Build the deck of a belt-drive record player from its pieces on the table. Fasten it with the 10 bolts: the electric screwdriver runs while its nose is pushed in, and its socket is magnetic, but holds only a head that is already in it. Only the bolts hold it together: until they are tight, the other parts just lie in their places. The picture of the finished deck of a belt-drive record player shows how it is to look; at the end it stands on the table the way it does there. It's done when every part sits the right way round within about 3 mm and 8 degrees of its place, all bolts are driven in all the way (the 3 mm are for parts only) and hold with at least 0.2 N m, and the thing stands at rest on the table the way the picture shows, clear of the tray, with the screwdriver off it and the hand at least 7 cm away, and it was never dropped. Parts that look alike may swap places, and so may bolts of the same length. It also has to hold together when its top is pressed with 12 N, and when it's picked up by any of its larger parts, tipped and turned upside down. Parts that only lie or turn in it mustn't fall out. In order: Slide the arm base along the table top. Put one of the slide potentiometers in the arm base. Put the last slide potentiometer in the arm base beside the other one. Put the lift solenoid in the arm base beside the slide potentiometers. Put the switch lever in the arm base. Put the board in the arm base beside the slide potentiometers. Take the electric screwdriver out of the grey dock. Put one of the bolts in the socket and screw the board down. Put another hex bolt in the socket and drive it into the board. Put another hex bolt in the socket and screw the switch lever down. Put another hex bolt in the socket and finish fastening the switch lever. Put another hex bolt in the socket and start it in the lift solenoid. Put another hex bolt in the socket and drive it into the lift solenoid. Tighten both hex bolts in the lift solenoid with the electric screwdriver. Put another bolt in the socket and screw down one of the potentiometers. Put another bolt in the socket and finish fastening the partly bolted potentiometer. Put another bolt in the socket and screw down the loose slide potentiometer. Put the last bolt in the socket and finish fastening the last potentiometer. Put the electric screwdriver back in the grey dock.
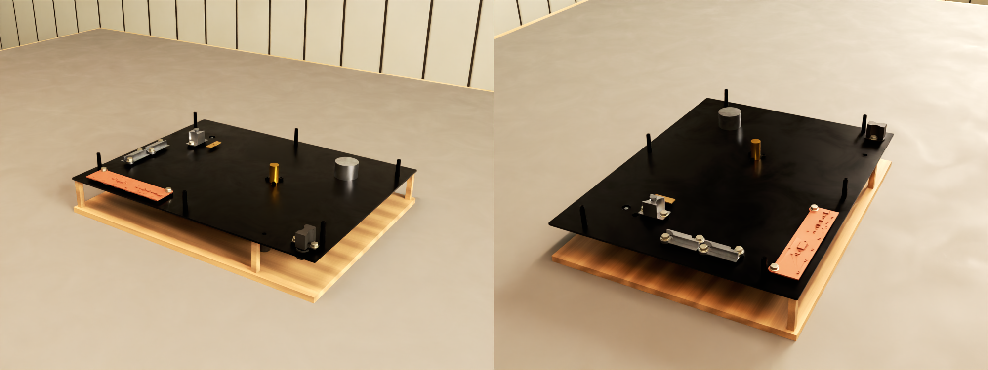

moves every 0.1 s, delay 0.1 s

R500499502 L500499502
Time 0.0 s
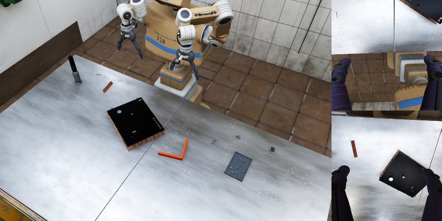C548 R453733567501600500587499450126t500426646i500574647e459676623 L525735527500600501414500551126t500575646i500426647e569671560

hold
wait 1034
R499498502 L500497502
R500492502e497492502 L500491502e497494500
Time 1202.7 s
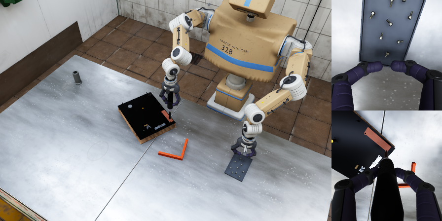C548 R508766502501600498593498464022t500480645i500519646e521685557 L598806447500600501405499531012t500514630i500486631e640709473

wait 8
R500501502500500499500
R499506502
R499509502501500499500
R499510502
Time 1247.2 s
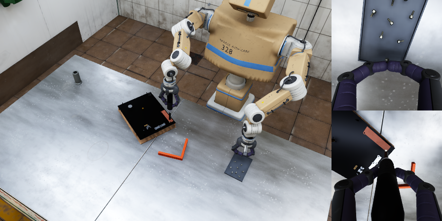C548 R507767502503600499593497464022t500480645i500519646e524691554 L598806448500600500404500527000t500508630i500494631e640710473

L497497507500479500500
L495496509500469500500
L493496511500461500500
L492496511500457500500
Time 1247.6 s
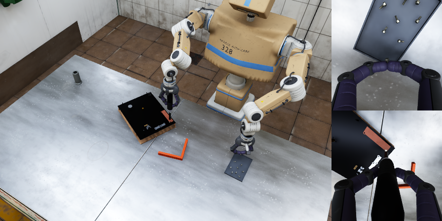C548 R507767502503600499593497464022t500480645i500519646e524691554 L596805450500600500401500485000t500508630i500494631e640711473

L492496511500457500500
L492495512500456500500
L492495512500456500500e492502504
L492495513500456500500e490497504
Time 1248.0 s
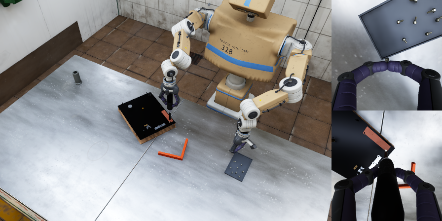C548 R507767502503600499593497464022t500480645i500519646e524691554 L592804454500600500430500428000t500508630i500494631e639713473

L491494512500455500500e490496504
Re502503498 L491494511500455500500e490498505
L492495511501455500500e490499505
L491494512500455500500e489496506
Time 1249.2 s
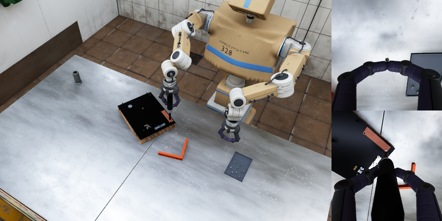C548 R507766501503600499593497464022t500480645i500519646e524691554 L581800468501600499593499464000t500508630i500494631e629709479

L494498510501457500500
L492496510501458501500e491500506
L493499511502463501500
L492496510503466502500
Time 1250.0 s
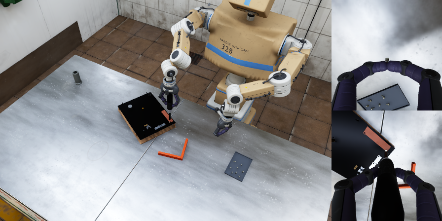C548 R507767502503600499593497464022t500480645i500519646e524690554 L574798476493599509580500559000t500508630i500494631e628711479

R505492504500499500500 L493497512508485506500
R505491504 L494498512509489508500
R506491504 L494498511510492510500
R510493506500499500500 L494498510510494511500
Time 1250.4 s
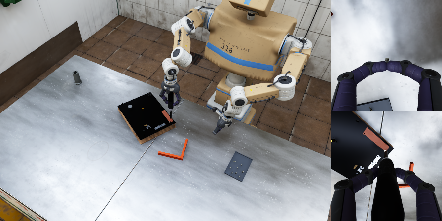C548 R509764502503600499594497465022t500480645i500519646e524687555 L570798481480596519568499573000t500508630i500494631e635715476

R512494507499497500500 L494498509509495511500
R515494507499497500500 L494498511509495511500
R516494507500497500500 L494498512509494511500
R517495508500497500500 L493498511508494511500
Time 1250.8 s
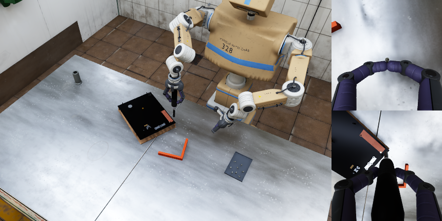C548 R515762503503600499595497469022t500480645i500519646e521684557 L567797486464588530562499578000t500508630i500495631e644721472

R517496508500497500500e500495505 L493498511508495512500
R516496508500497500500 L493499512508495512500
R516495507500497500500e503493503 L493499511508494512500
R515494505499497500500 L492497509508494512500
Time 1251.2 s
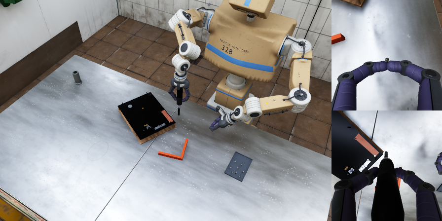C548 R521761505502600499596497473022t500480645i500519646e520680560 L563797490448578536556499583000t500508630i500495631e653730471

R515496506500496499500 L491499510507495513500
R516495506500496499500 L492500511507495513500
R517494506500497500500 L493499511507494513500
R517494506500497500500 L493499512507494513500
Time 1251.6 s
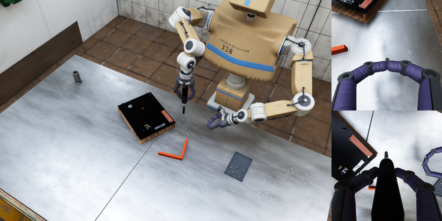C548 R528759507502600498598497478022t500480645i500519646e521678561 L559797494432562538549499587000t500508630i500495631e660739473

R517494506500497500500 L493499511506495513500
R516495505500497500500e506495500 L493499511506495513500
R516496505500497500500 L493499512506494513500
R516496506500497500500 L492498512505494513500
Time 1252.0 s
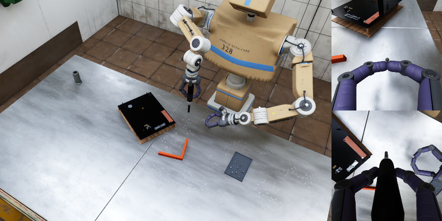C548 R535758508502600498598498483022t500480645i500519646e522676561 L556797499419545538542499591000t500508630i500495630e666748478

R516496506500497499500 L491499513505494514500e506522513
R513497505499498499500 L491498513505494514500
R512498504499498500500 L492499513504494513500
R512499502 L491499512504494513500
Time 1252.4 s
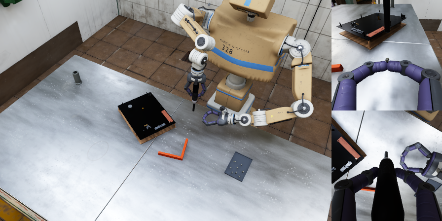C548 R540757510503600498599497486022t500480645i500519646e523676562 L552796503410529534535500594000t500508630i500495630e668755482

R513500501 L492500511504494514500
R511501501 L493500510503494513500
R510501501500499500500 L494500510503495511500
R508501500 L496500508502497508500
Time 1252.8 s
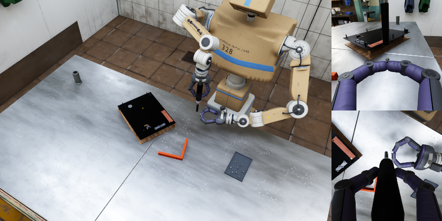C548 R546758509502600498599498487022t500480645i500519646e526676560 L549796507404508527527500596000t500507630i500495630e668766492

R507500499 L497500505501498505500
R506500500
R505500500 L500498502500499501500
hold
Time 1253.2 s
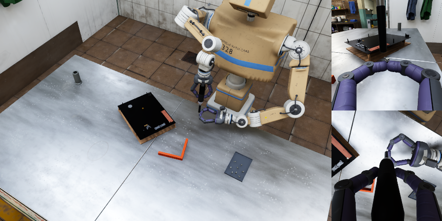C548 R548759508502600498599498488022t500480645i500519646e528677559 L548796508403503525525500597000t500507630i500495630e667768495

hold
hold
L500499501
hold
hold
hold
hold
hold
hold
hold
hold
hold
hold
hold
hold
hold
hold
hold
hold
hold
hold
Li500508495
hold
hold
hold
Lt500496498
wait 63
Ri500459475
hold
hold
hold
hold
hold
Li500508494
hold
hold
hold
hold
hold
hold
hold
hold
hold
hold
hold
hold
hold
hold
hold
hold
hold
hold
hold
hold
hold
hold
hold
hold
hold
hold
hold
hold
hold
hold
hold
R501498503500501500500
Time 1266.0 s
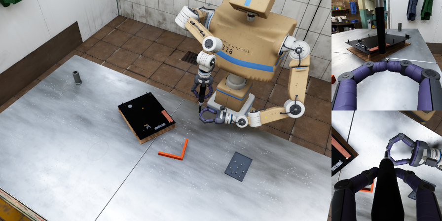C548 R548759508502600498599498488022t500480645i500519646e528677559 L548796509403503525525500597000t500507630i500495630e667769495

R502500505500502500500e500498501
R502502507500503500500
R501502507e499499502
R501502505500501500500
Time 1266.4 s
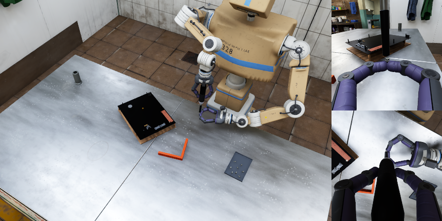C548 R549761510502600498599498485022t500480645i500519646e527676559 L548796509403503525525500597000t500507630i500495630e667769495

hold
R500499502
hold
hold
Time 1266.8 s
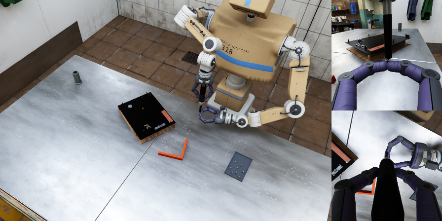C548 R549761510502600498599498484022t500480645i500519646e527676560 L548796509403503525525500597000t500507630i500495630e668769495

hold
hold
hold
L500498501
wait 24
R499498500
hold
R500499501
R501500501
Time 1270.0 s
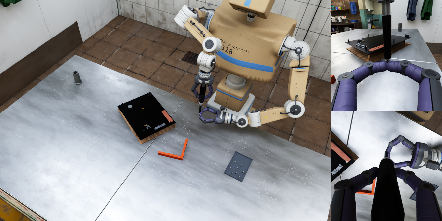C548 R549761510502600498599498484022t500480645i500519646e527677559 L548796508403503525525500597000t500507630i500495630e668769495

R500500502
hold
R500498502
hold
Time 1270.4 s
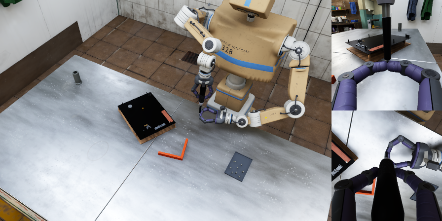C548 R549762510502600498599498484022t500480645i500519646e527677559 L548796509403503525525500597000t500507630i500495630e668769495

hold
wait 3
R499498501500499500500
R499498502500497500500
R500498502500494499500
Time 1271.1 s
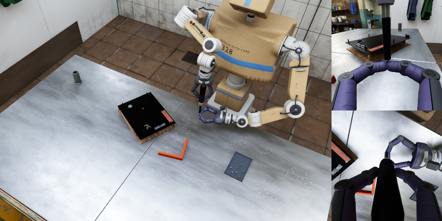C548 R549762510502600498599498486022t500480645i500519646e527677559 L548796508403503525525500597000t500507630i500495630e668769495

R500499501500493500500
R500499501500496500500
R501498502500502500500
R500498502500507500500
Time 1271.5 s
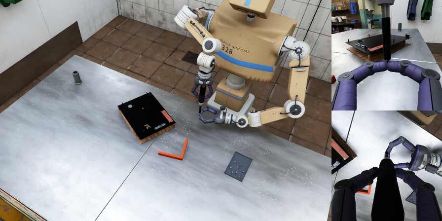C548 R549762510502600498600497491022t500480645i500519646e527677559 L548796508403503525525500597000t500507630i500495630e668769495

R500498501500509500500
R500498501500509500500
R500498502500510500500
R500498502500507500500
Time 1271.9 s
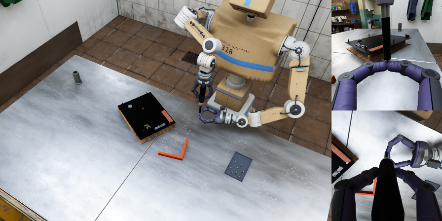C548 R549762510502600498597498477022t500480645i500519646e527678559 L548796508403503525525500597000t500507630i500495630e668769495

R500498502499500500500
R501497502499495500500
R501497501500493500500 Li500509494
R501498501500494500500
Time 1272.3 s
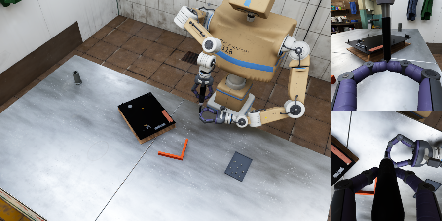C548 R549762510502600498598498481022t500480645i500519646e527677559 L548796509403503525525500597000t500507630i500495630e668769495

hold
R499498502
hold
hold
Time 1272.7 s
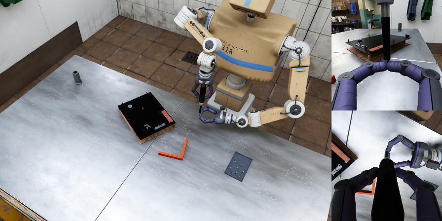C548 R549762510502600498599498484022t500480645i500519646e527677559 L548796508403503525525500597000t500508630i500495630e668769495

hold
hold
Rt500528487
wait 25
R500498502500503500500
R500498502500506500500
R500499501500508500500
R500499501500509500500
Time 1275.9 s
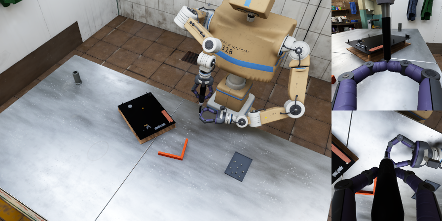C548 R549762510502600498598498478022t500480645i500519646e527678559 L548796508403503525525500597000t500508630i500495630e668769495

R500498502500510500500
R500498502500510500500e501499500
R500498502500504500500
R500497502500496500500
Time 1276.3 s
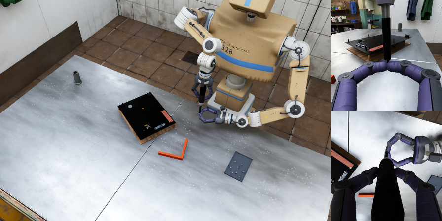C548 R549762510501600498594498465022t500480645i500519646e527677559 L548796508403503525525500597000t500507630i500495631e667769495

R500498502500491500500
R499498503500489500500
R499498503500489500500
R499498502500490500500
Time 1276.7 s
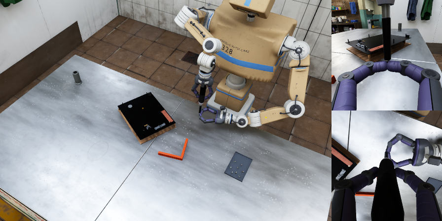C548 R549762510502600498597498478022t500480645i500519646e527677559 L548796509403503525525500597000t500508630i500495631e667769495

R500498502500490500500
R501498501500490500500
R501498501500490500500
R501498502500490500500
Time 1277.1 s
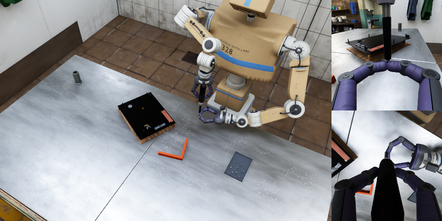C548 R549762510502600498600498492022t500480645i500519646e527676559 L548796509403503525525500597000t500508630i500495631e667769495

R500498502500490500500
R500498502500490500500
R500498502500493500500
hold
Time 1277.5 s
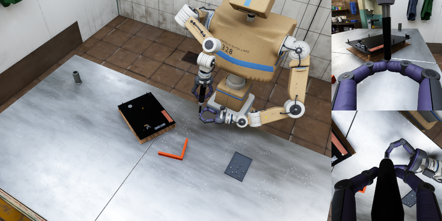C548 R549762510502600499600498507022t500480645i500519646e528675560 L548796508403503525525500597000t500508630i500495631e668769495

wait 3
R500499502
hold
hold
R500498502 L500498501
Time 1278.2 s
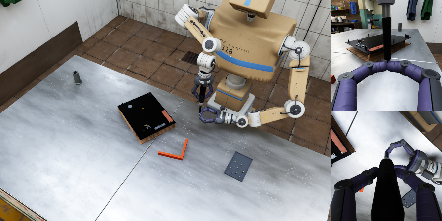C548 R549762510502600499600498508022t500480645i500519646e527676560 L548796508403503525525500597000t500508630i500495631e668769495

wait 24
R500498502500498499500
R500499502500494499500
R501499501500490500500
R501498501500489500500
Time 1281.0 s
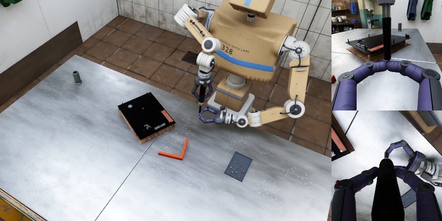C548 R549762510503600499599497516022t500480645i500519646e527675560 L548796508403503525525500597000t500508630i500495631e668769495

R500498501500490500500e504497501
R499499502500490500500
R500499502500490500500t500528486
R500499501500490500500
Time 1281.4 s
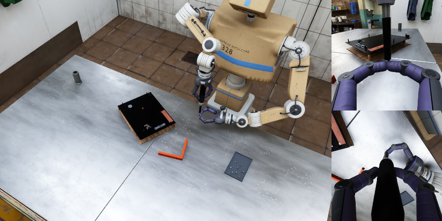C548 R548762510503600499595498531022t500480645i500519646e529674560 L548796508403503525525500597000t500508630i500495631e668769495

R500499501500489499500
R500499502500490499500
R500499502500492500500
hold
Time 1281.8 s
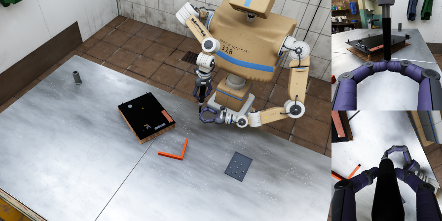C548 R548762510503600500590497544022t500480645i500519646e529673560 L548796508403503525525500597000t500508630i500495631e668769495

hold
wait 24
R500497502i500460476
R500495501
R500494501
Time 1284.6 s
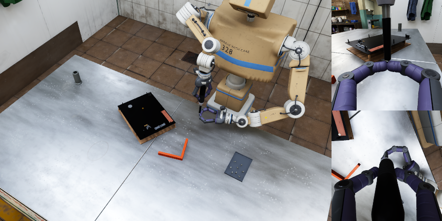C548 R548762510503600500590497544022t500480645i500519646e529673561 L548796508403503525525500597000t500508630i500495631e668769495

R501493500
R502492498
R502492498
hold
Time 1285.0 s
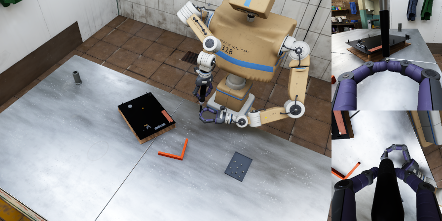C548 R549759509503600500589497545022t500480645i500519646e531672560 L548796508403503525525500597000t500508630i500495631e668769495

hold
hold
hold
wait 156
R500498502500504500500
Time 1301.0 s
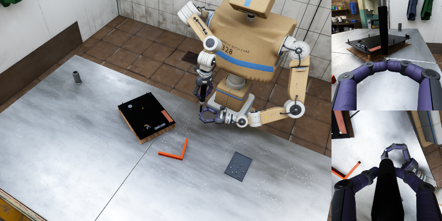C548 R549759509503600500590497544022t500480645i500519646e531672560 L548796508403503525525500597000t500508630i500495631e668769495

R499499503500516500500
R499500503500528500500
R499501503500534500500
R498501503500533500500
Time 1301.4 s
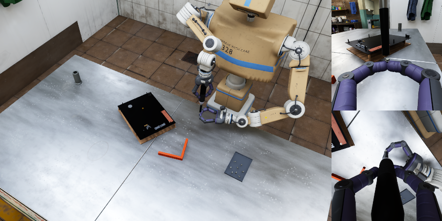C548 R549760509503600499599497511022t500480645i500519646e529675560 L548796508403503525525500597000t500508630i500495631e668769495

R498502503499526500500
R499502503500516500500
R500500503500507500500
hold
